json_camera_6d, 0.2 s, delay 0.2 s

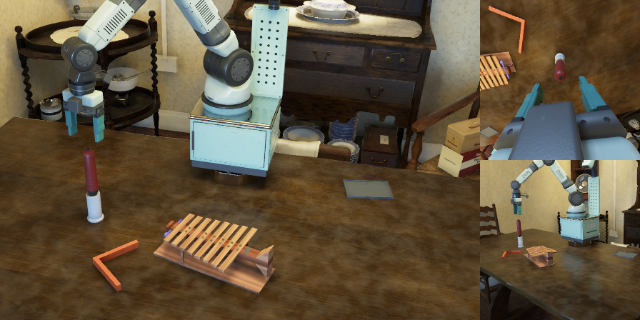R -415 -73 1625, -5 87 49, -93 -22 30, 73. Camera 1072, 4 -86 -51
{"arm": {"position": [-0.415, -0.073, 1.625], "rotation": [-0.374, 0.435, -0.819, -0.926, -0.222, 0.304], "gripper": 0.073}}

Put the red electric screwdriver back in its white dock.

{"arm": {"position": [-0.415, -0.073, 1.625], "rotation": [-0.374, 0.435, -0.819, -0.926, -0.222, 0.305], "gripper": 0.070}}
